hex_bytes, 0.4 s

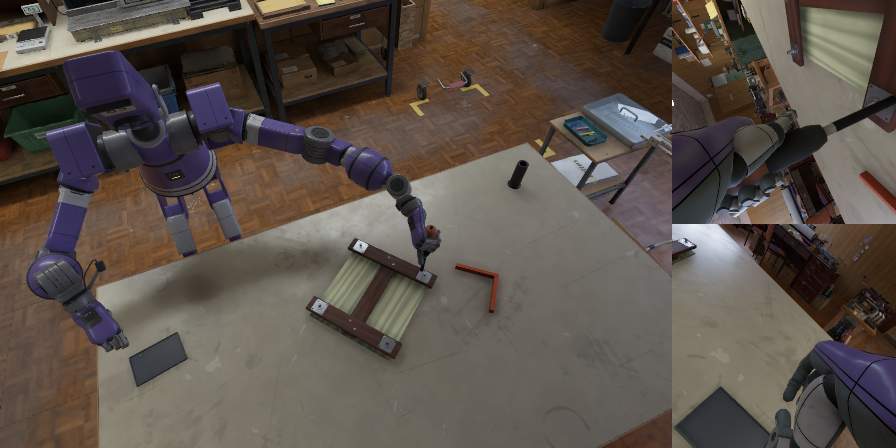R -598 947 383, -1 100 0, 67 1 -74, 4, tips 18 33 106, 18 61 108, 6 43 74, -10 40 66. L 263 938 622, 87 33 -36, 41 -9 91, 0, tips 65 -96 79, 21 -30 71, 5 -26 63, -11 -25 56. Base. Camera 1119, -4 79 61, 100 5 0

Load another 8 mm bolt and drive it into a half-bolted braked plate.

800800800800800800F4D8008008008008008008008008008008008007EE7FB7F1800800800FFF800800800800800800800800800800800800800800800
